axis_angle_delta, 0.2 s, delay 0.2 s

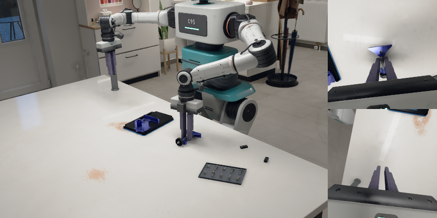R 420 -330 178, 0 0 -100, 98 20 0, 15. L 416 261 17, 5 2 -100, -26 96 0, 18. Base. Camera 1251 1300 703, -53 -76 -38, -80 59 -6

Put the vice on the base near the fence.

left position: 0.0 0.0 0.4; gripper: 0.0
base: 0.0 0.0 0.0
